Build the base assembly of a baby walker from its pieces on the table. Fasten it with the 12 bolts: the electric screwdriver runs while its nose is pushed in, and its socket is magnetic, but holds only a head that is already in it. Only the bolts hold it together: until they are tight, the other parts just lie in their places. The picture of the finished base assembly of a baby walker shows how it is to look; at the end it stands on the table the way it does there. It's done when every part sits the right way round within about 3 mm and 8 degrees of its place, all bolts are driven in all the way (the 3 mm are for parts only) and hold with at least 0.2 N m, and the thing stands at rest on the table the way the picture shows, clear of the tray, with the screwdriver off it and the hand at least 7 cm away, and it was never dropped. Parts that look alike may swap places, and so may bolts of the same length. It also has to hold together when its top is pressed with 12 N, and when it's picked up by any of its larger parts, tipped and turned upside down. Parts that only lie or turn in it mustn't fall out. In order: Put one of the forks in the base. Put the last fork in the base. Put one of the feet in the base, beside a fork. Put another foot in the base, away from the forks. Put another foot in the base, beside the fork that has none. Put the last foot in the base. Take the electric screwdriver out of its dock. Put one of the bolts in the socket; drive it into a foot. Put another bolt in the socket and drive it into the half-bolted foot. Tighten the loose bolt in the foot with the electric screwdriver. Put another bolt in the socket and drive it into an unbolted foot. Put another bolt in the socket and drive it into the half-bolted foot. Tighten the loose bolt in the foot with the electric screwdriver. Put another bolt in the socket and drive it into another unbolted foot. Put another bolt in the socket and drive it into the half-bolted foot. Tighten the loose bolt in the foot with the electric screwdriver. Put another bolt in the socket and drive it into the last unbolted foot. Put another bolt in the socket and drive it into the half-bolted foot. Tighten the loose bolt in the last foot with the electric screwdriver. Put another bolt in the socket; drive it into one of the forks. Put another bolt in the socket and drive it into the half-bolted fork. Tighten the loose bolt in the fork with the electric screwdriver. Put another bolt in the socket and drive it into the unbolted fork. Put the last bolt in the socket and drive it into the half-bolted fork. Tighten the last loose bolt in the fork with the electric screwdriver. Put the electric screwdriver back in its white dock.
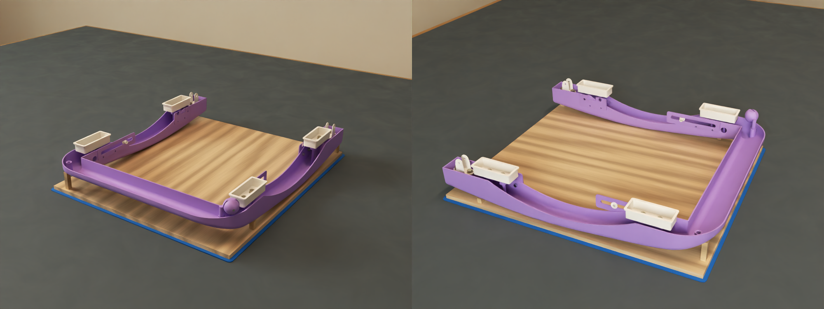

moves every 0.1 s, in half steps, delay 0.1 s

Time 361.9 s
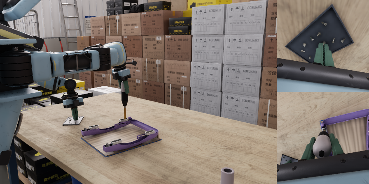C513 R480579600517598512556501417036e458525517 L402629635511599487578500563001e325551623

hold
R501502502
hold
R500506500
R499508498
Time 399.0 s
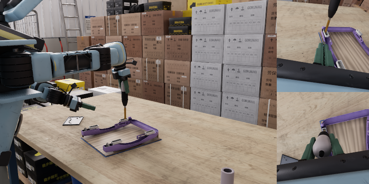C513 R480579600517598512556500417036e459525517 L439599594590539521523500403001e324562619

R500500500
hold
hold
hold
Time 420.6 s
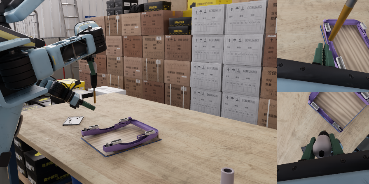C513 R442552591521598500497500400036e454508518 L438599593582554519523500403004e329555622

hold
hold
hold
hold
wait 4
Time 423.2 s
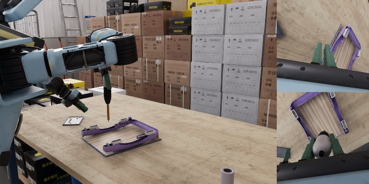C513 R466564546519598509540501408036e487515470 L424605602564575518574445462008e318558621

R543528411498476501500 L477516519459454505500
R540526420498478501500 L476516520462452506500
R535522435500482500500 L476514520462452506500
R523524459500488500500e499510447 L476516522464450505500
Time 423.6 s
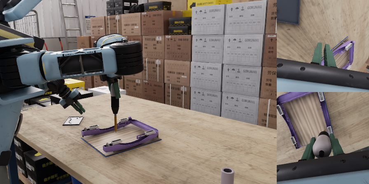C513 R475570529517598512555501416036e489520449 L419608606555582516582443508008e315560620

R510524481 L476516522466448507500e495504498
R502514495 L476516520467448508500
L477512519469448508500
L474520516469448508500
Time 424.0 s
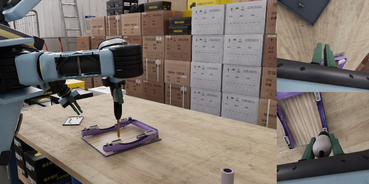C513 R476574526517598512556501417036e489521445 L414612610545588514572455553008e314561619

L476516520471446507500
L474514521473444508500
L475514518476444509500
L476514520476444511500
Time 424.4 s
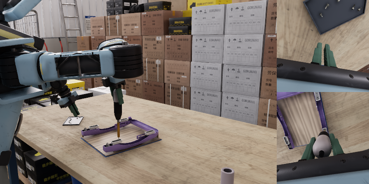C513 R476574526517598512556501417036e489521446 L408615615535593511545473585008e313563618

L476514520478442510500
L476512520478442510500
L476512520480442510500
L475516518481446512500e502502499
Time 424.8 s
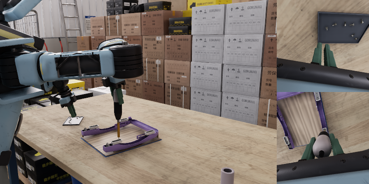C513 R476574526517598512556500417036e489521446 L403618619523597508505491599008e313565617

L478520515483452511500
L485524512488466507500
L491528505493480503500
L497518503
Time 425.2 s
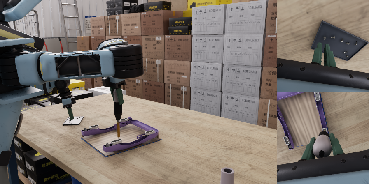C513 R476574526517598512556500417036e489521446 L400623621516599503478501598008e314566616

hold
hold
hold
hold
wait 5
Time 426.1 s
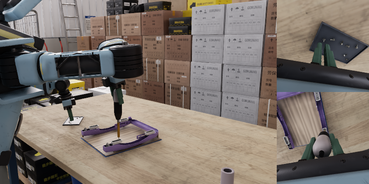C513 R476574526517598512556500417036e489521446 L399624621516599503478501597008e314567616

hold
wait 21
R499504496 L500508500
R496514495 L500518500
R496518495 L500522500
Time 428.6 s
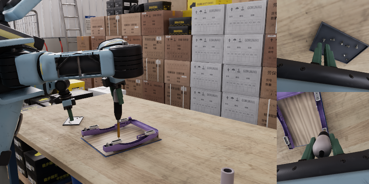C513 R476575526517598512556500417036e489522445 L399625622516599503478501597008e314567616

R499514496 L500516500
R499508498 L500510500
R500504500 L500506500
L500504500
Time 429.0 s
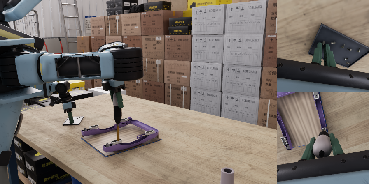C513 R476578525517598512556500417036e489523445 L400629622516599503478501597008e314568615

hold
L500502500500500500492
hold
hold
hold
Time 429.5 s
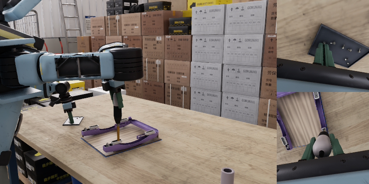C513 R476578525517598512556500417036e489523445 L400629622516599503478501597001e314568615

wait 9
R501500502
R500500504
R500500504
R501500504
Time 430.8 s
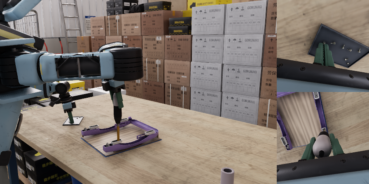C513 R476578526517598511556500417036e489523446 L400629622516599503478500597001e314568615

R500500500
R499500496
R501496497
R505496502
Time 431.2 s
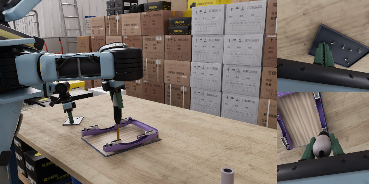C513 R476578525517598512556501417036e489523445 L400629622516599503478500597001e314568615

hold
R498498501
R497498499
hold
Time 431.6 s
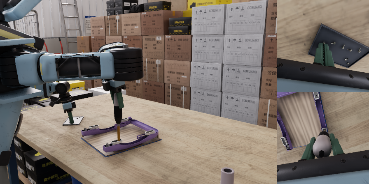C513 R476578526517598512556500417036e489523445 L400629622516599503478501597001e314568615

hold
hold
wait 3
R500500500
R501502502
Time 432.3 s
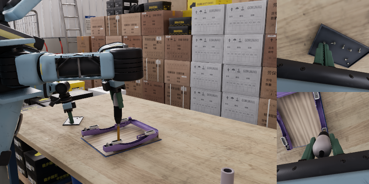C513 R476578525517598512556501417036e489523445 L400629622516599503478501597001e314568615

R501502502
R500502500
R500500500
R499498503
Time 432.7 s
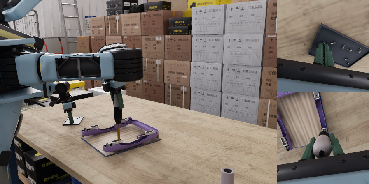C513 R476579526517598512556501417036e489523445 L400629622516599503478501597001e314568615

R498498501
R496498495
R499498496
R504498500
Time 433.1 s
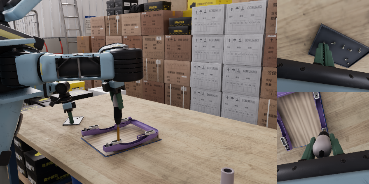C513 R476579525517598512556501417036e489523445 L400629622516599503478501597001e314568615

R503498503
R499498503
hold
R498500501
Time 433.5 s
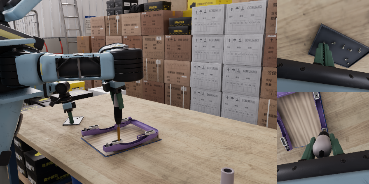C513 R476579526517598512556500417036e489523445 L400629622516599503478501597001e314568615

R500500500
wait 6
R498500501
hold
R496500501
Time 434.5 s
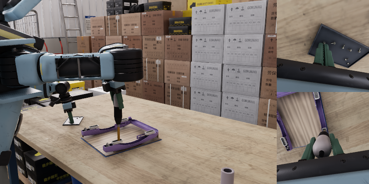C513 R476579526517598512556500417036e489523445 L400629622516599503478500597001e314568615

hold
R499498498
R505498496
R504498499
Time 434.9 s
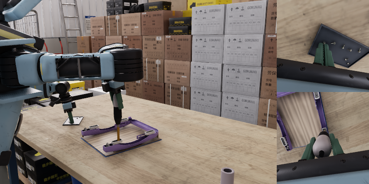C513 R476579526517598512556501417036e489524445 L400629622516599503478501597001e314568615

R500498504
R497498503
R499498498
R501500497
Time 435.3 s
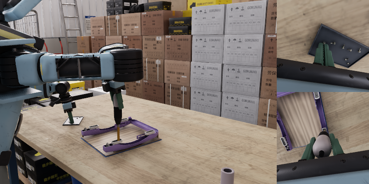C513 R476579526517598512556500417036e489524445 L400629622516599503478501597001e314568615

R504500500
R503500503
R501500502
R497500499
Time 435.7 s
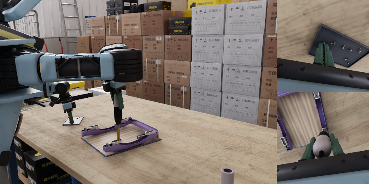C513 R476579526516598512556501417036e489524445 L400629622516599503478501597001e314568615

R499500498
hold
hold
hold
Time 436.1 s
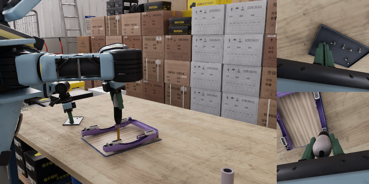C513 R476579526517598512556501417036e489524445 L400629622516599503478501597001e314568615

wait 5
R500502500
R500504500
R501506502
R501508502
R500510500
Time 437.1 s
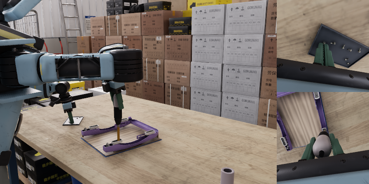C513 R476579526517598512556501417036e489524445 L400629622516599503478501597001e314568615

hold
hold
hold
hold
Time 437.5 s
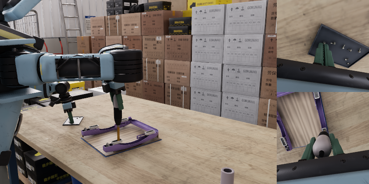C513 R476580526517598512556501417036e489524445 L400629621517599503478501597001e314568615

hold
hold
hold
hold
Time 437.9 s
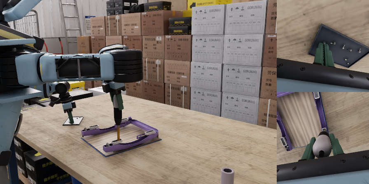C513 R476580526517598512556501417036e489524445 L400629621516599503478501597001e314568615

R503508501
hold
R500502500
R500496500
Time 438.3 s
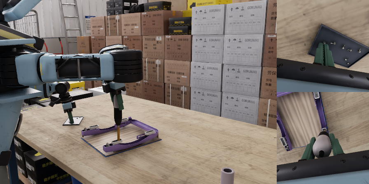C513 R476580526517598512556501417036e489524445 L400629621516599503478501597001e314568615

R500496500
hold
hold
hold
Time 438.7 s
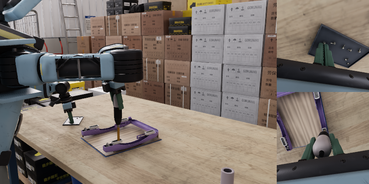C513 R476579526517598512556501417036e489524445 L400629621516599503478501597001e314568615

hold
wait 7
R500494500 L502486499502504499500
R500484500 L506464498506510498500
R497468508500498500500 L513458495512526493500
